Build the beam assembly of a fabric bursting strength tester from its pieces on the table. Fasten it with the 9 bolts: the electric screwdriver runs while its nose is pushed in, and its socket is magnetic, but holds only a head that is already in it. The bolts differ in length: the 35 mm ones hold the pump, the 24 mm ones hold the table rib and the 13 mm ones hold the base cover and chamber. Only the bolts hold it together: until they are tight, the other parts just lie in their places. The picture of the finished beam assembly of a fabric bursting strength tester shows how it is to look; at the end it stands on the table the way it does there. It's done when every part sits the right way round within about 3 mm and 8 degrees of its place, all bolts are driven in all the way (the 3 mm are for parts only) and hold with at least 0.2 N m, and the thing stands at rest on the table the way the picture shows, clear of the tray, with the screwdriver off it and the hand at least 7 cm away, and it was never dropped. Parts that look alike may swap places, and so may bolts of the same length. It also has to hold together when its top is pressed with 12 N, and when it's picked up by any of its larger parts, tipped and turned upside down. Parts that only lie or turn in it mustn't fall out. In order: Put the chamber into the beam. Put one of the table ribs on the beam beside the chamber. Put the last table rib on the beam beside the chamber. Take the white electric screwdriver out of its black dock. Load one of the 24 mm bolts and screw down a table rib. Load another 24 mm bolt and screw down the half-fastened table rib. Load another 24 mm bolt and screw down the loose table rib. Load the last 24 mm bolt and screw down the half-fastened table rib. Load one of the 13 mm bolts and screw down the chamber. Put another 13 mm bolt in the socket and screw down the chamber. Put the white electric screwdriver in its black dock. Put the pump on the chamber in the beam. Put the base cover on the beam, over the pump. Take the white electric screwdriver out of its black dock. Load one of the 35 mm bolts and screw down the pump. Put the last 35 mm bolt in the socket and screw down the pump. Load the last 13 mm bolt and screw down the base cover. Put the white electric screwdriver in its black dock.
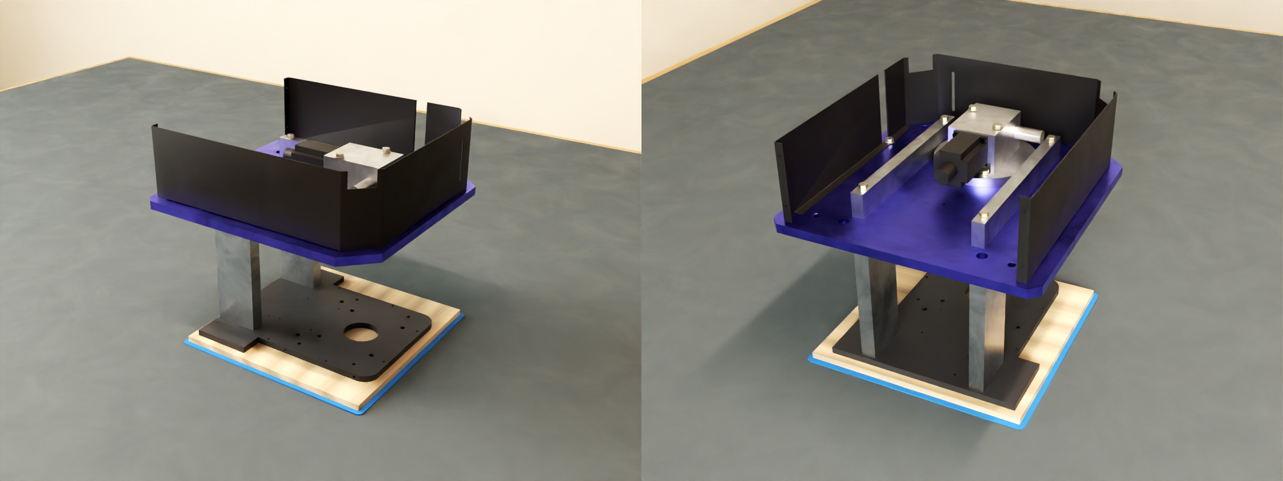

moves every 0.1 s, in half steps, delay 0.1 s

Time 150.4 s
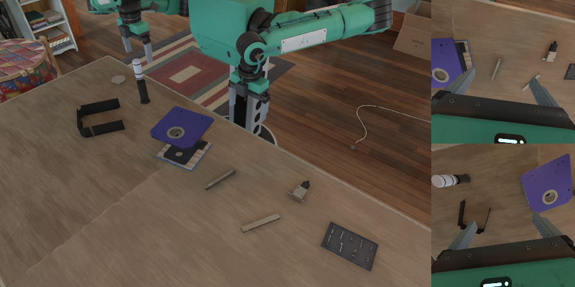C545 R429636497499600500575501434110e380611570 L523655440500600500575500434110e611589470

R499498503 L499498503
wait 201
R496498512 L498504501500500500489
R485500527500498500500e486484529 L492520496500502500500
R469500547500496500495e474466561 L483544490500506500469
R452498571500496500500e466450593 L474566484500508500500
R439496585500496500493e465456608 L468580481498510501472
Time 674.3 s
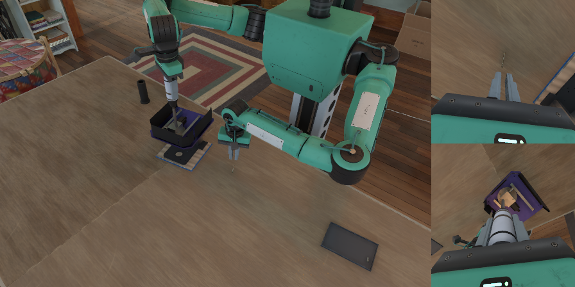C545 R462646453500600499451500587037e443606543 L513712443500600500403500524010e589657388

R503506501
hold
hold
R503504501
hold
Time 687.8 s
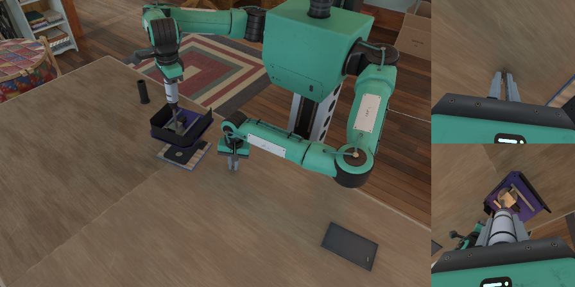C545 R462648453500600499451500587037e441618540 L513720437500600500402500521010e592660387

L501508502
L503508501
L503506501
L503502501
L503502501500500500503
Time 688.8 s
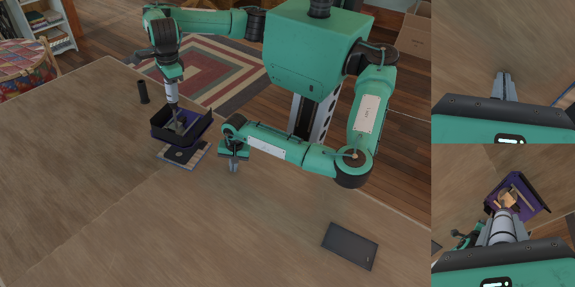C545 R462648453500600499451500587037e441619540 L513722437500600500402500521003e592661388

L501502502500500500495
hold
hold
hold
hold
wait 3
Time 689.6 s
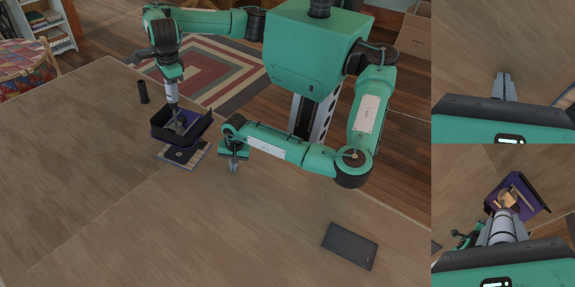C545 R462648453500600499451500587037e441619540 L513722437500600500402500521002e592661388

hold
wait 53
R504504502 L502492499500498500500
R504500502e500492500 L502474499501496502500
R504494502 L502460499506486501500
R503490501e504480499 L503458501513472501500
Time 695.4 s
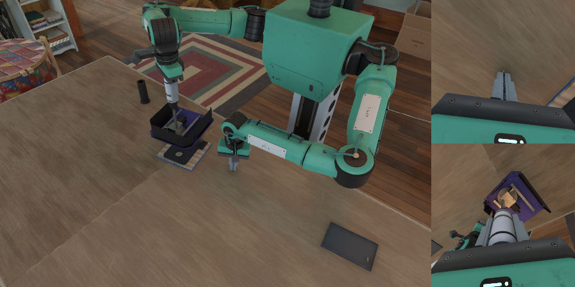C545 R462647453500600499452500587037e441618540 L513718436499600501402499519002e592660387

R504484499e506476498 L503466501518458502500
R504472499e506470498 L501472502521448503500
R506464501 L499478503521444503500
R506466501e508472497 L501484502523444501500
R506470498 L498484501523444501500
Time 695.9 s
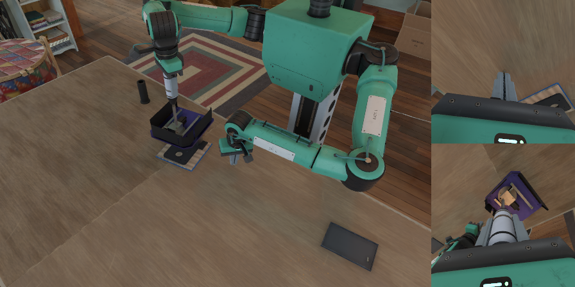C545 R463642453500600500451500587037e442611540 L513711437494598516403498476002e598661385

R508472497 L499484498524444500500
R512476497e506482491 L499482498526444499500
R517480496 L502486499528446495500
R523484494e508476490 L500484500529448493500
R527490494 L500484500530448491500
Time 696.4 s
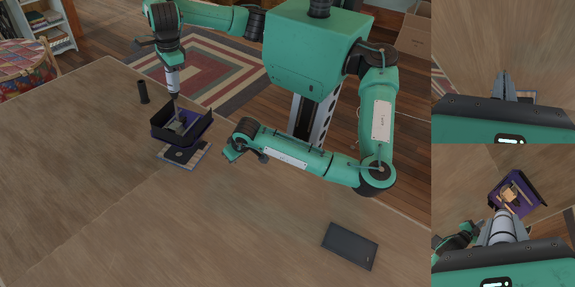C545 R465637451500600500452500587037e444606539 L512707436483593534427511433002e607667384

R532490490e510480483 L500482500530448491500
R535494488 L501484502531450489500e526514499
R537494487 L500482500533450485500
R539494486 L500480500534454482500
R539496486 L502482499536456478500
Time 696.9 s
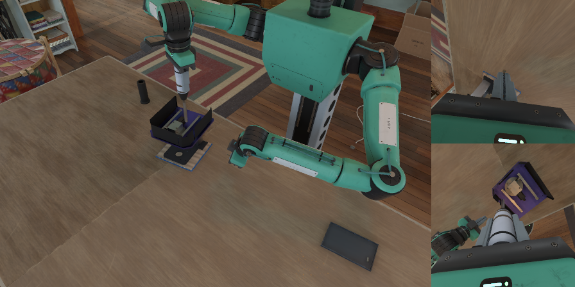C545 R473636448500600500452500587037e446601536 L512703436474583549467540414002e614671384

R539496486 L502482499538456477500
R537494487 L500482500538458477500
R535494488 L501482502538458477500
R535494488 L501482502538458477500
R537494487 L500480500538460477500
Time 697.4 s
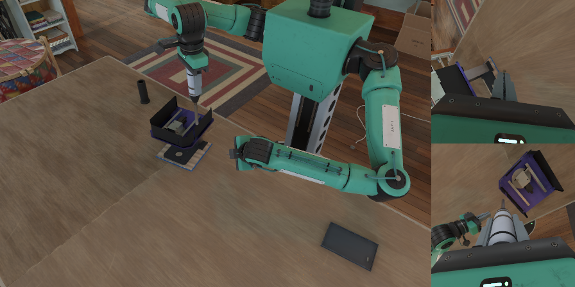C545 R483635444500600500451500587037e448599530 L512698436467570564512570430002e619675385

R539496486 L500480500538462474500e518508502
R540498487 L500480500540464473500
R541498489 L502478499540466470500
R538496489 L502478499542470469500
R538494489 L502478499544472468500
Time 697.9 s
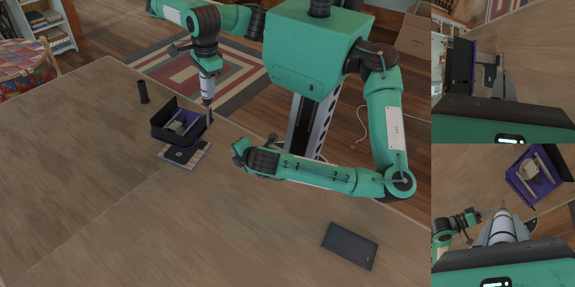C545 R493635440500600500451500587037e451598523 L511693435460554574549581468002e625678386

R538496489 L502480499544474468500
R540498487 L501478497544476465500
R541498486 L501476497543478464500e507504500
R540496487 L502478499543480464500
R535496488e519490475 L503478498545484462500
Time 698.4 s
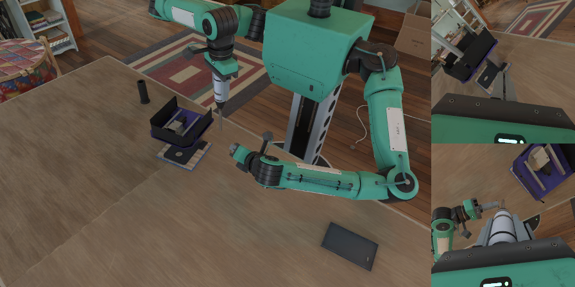C545 R503636436500600500451500587037e455596516 L511688434456536582576564513002e628680387

R533496488 L502478499546486461500
R529498490 L502476499545486462500
R526496492 L502478499545488462500e505504504
R523496494 L501480497545488462500
R517498496 L499482498539490469500
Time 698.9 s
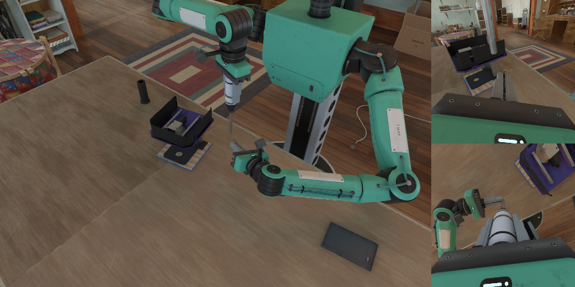C545 R510635433500600500452500587037e459594510 L512682433454515588588523542002e630682387

R512504497 L500486500529492475500
R509506499500502500500 L500490500517496486500
R506510501 L499496503508498494500
R502510503
R502510503
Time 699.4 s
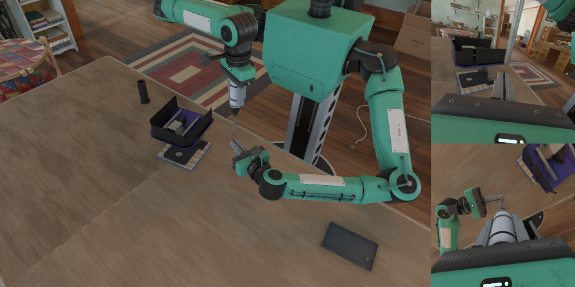C545 R513638432500600500452500588037e461594508 L512680433451506587587500549002e631683388

hold
R501500502
L501496502
L501498502
R501496504
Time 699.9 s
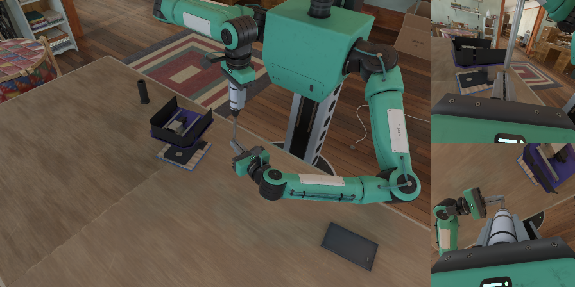C545 R513639432500600500452500588037e460595508 L512680432451506587587500549002e631683388

hold
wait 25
R498500504
R497502507
R497502507
R499500506
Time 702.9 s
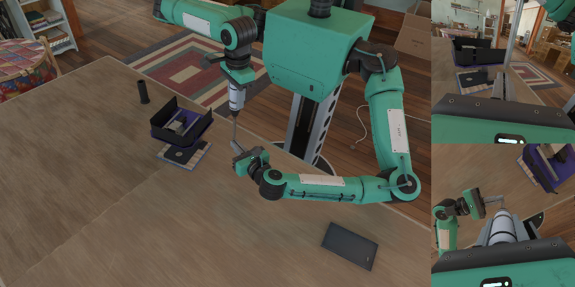C545 R513640432500600500452500588037e460595508 L512680432451506587587500549002e631683388

R499502503
R501504502
R501506502
R501504502
R499506503
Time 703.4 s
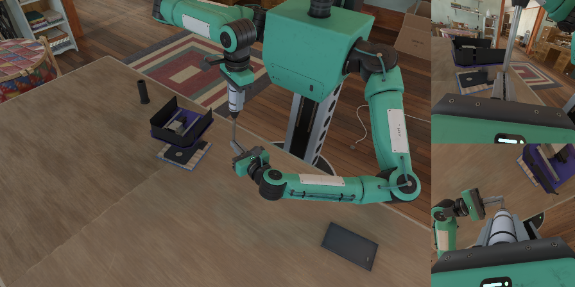C545 R513642432500600500452500588037e459596508 L512680432451506587587500549002e631683388

R501506504
R501508504
R502510503
L501492502
hold
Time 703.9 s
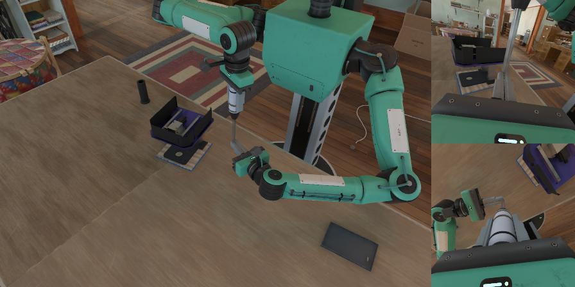C545 R512643432500600500452500588037e459597508 L512680432451506587587500549000e631683388

hold
hold
R502498503
R502494503
R502492503
R502492503
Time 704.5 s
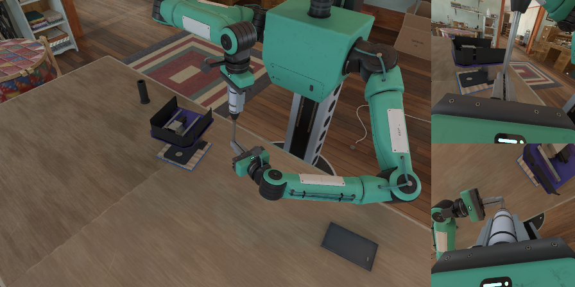C545 R513643432499600500452500588037e459597508 L512680432451506587587500549002e631683388

hold
hold
hold
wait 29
L499500503499500498514
L499500503499500498510
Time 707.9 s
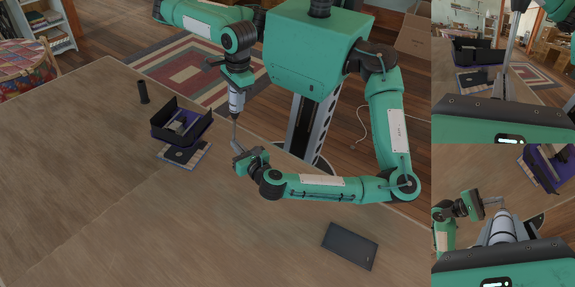C545 R513642432499600500452500588037e459596508 L512680432451505587587500549002e631683388

hold
hold
hold
hold
hold
R491488508 L510496490497500502500
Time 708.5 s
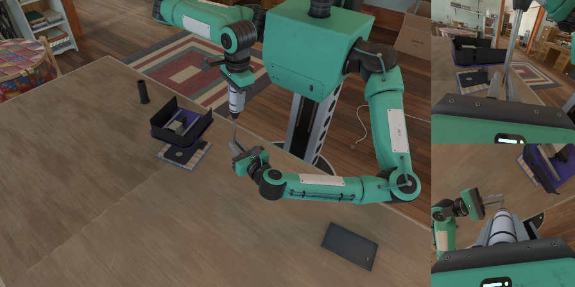C545 R513642432500600500452500588037e459596508 L512680432452506587587500549012e631683388

R478474515 L521496474496500505500
R462452526 L532500461486502515500
R449434532 L540506459473504528500e530488494
R437430538 L543508464464506536500
R426434541 L545510467459506542500
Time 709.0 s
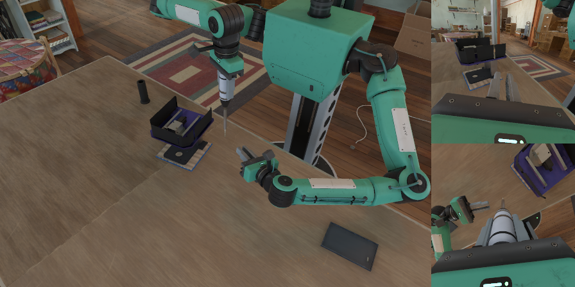C545 R504632437500600500452500588037e457594515 L519681424452511587587519546012e637681387

R415450546e479490565 L546512469457508544500
R408468550e481484576 L545512470456510542500
R402484552 L545512470456510542500
R400496549 L548512467456512542500
R402514547e474528561 L547512466456516542500
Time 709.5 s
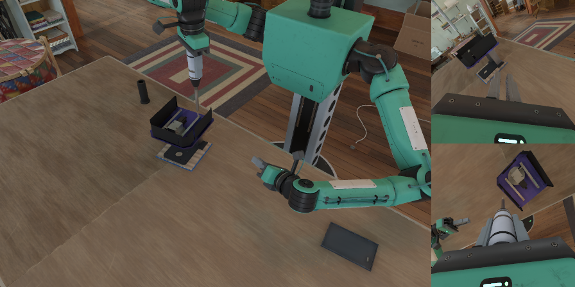C545 R480623449500600500452500588037e451591533 L531685415451526583573565522012e647680387

R405526545 L542510466458516541503
R420534542 L542510469458518541500e530488501
R437536538 L544510468456520539496
R462536526 L545510467456522539500
R485536513 L549512465456522539500
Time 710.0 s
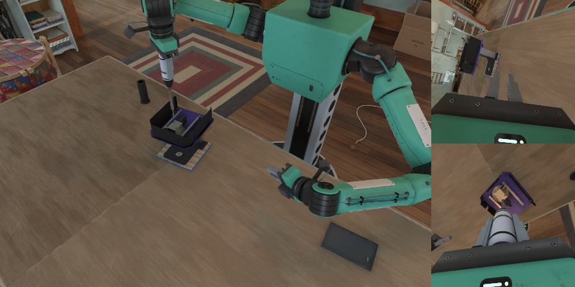C545 R459632460500600500452500588037e445599548 L542688406452540578544588481011e657677388

R501524504 L549512462457524536500
R506508501 L548512460457526536500
L547514463457528536500
L550514466458530534500
L548510467458530534500
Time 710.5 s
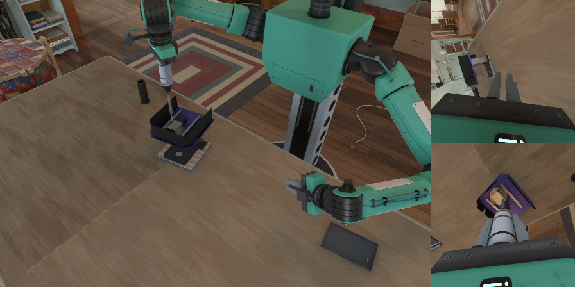C545 R458637461500600500452500588037e444602550 L555691395453553570504581441011e666675390

L545510467458530534503
L546510469458532531500e527482504
L546510469460536530496
L547508466459538528500
L547510466459536528500
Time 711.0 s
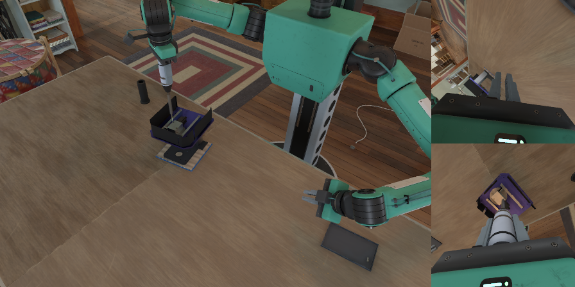C545 R458637461500600500452500588037e444602550 L567695386456565562463549421010e674671392

L547508466460538527500
L547510466459540525500
L547510466459542525500
L546512469460542523500
L546510469461544521500
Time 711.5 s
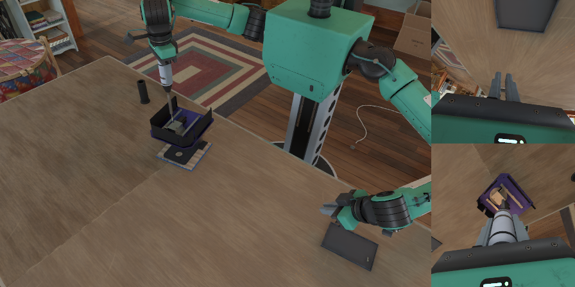C545 R458637461500600500452500588037e444602550 L579698377459576551428508431010e682667394

L548512467462544519500
L548510467462546519500
L548508467464546517500
L545510467464548517500e521478505
L545510467464548515500
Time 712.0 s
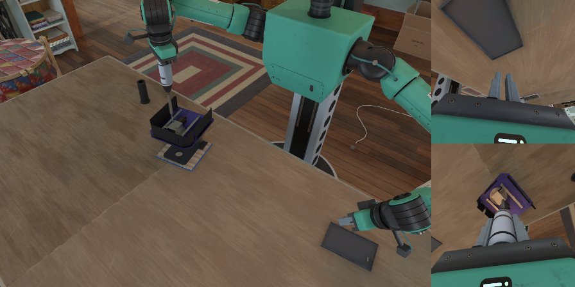C545 R458637461500600500452500588037e444602550 L592701367464585539408476468010e688662397

L546508469465550512500
L546506469465550512500
L545506467466550511500
L546506469467550508500
L543510471468546507500
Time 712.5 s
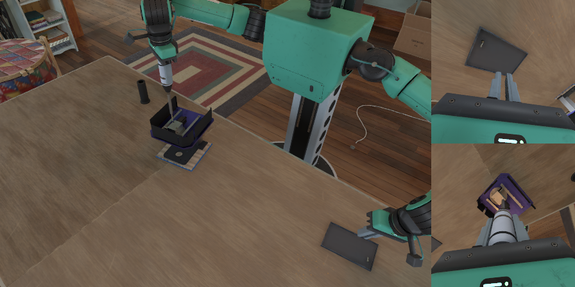C545 R458636461500600500452500588037e444603550 L603704358469591527409464521010e695656399

L538514474473542506500
L526522485482528505500
L513526491491514504500
L505520497
hold
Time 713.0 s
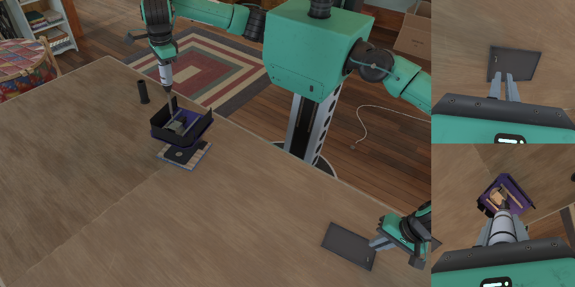C545 R458637461500600500452500588037e444603550 L610709353471594518421466551010e699651402

hold
L501498504
hold
hold
hold
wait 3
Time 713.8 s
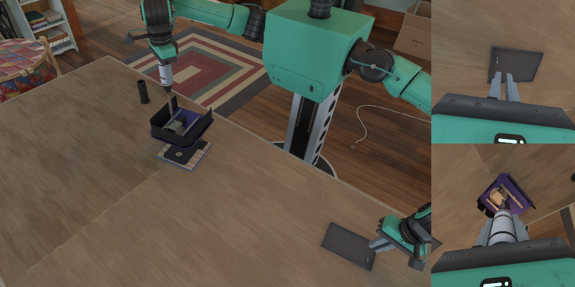C545 R458637460500600500452500588037e444603550 L611710353471594518421466550010e699651402

hold
hold
hold
hold
hold
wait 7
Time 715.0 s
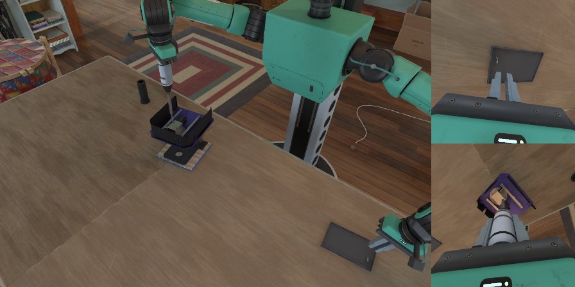C545 R458637460500600500452500588037e444603550 L611710353471594518421466550010e699651402

hold
hold
hold
hold
hold
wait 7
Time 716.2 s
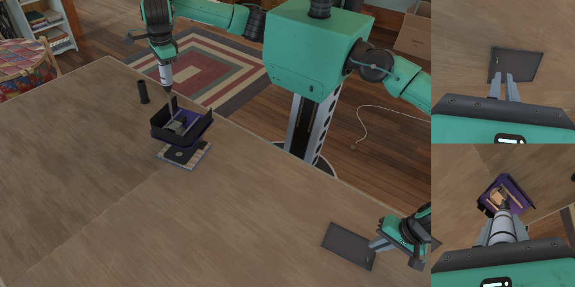C545 R458637460500600500452500588037e444603550 L611710353471594518421466550010e699651402

hold
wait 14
L498502501
R502500503 L495514496
R504502502 L492528491
R503504501 L494532492
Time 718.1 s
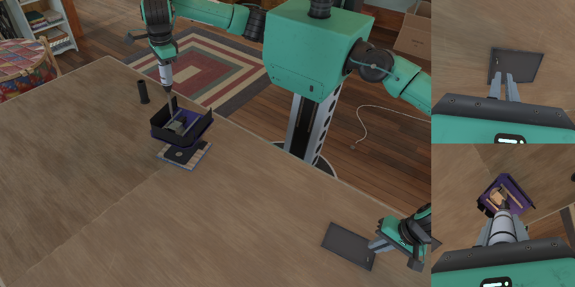C545 R458637461500600500452500588037e444603550 L610711352471594518421466550010e698653401

R504502502 L497530495
L500522500
R502498506 L501514502
R501500504 L501510502
L499506503
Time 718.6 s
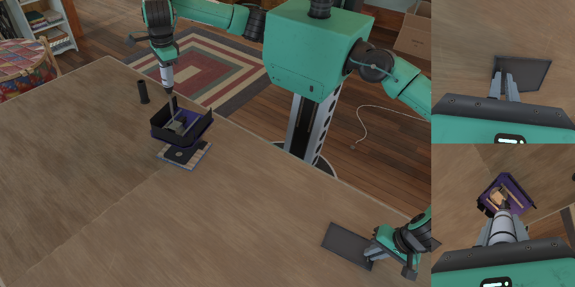C545 R459638461500600500452500588037e444603550 L609719351471594518421466550010e696657401

R498498501 L499502503
R498498501 L501498502
R502498503 L503498501
L504498499498500497500
R501496504 L503500501492500488500
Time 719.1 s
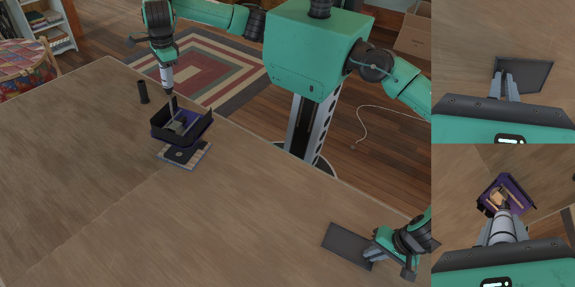C545 R459639460500600500452500588037e443604550 L609720350471594518421466550010e696658401

R498496504 L501502502485500478500
L499504503482500474500
R500498500 L499504503484500472500
R501498502 L499506503484500472500
R502498503 L499506503484500477500
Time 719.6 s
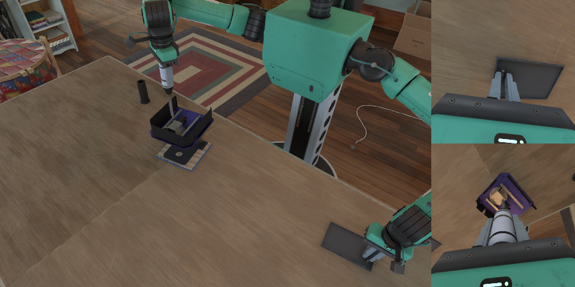C545 R458639461500600500452500588037e443604550 L609721350489599507416487553009e692660399

L499504503491500487500
hold
hold
L499502503501500502503
L499502503500500500503
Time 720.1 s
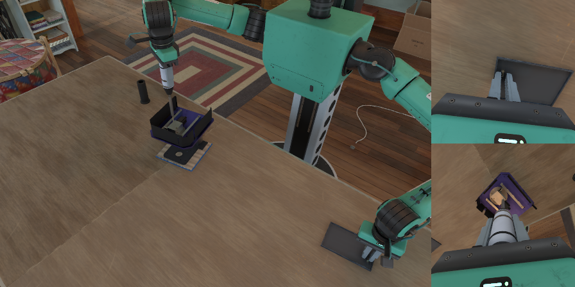C545 R459639461500600500452500588037e443604550 L609721350500600500415500553009e690662398

L499502503500502500497
hold
hold
hold
L504502502500498500495
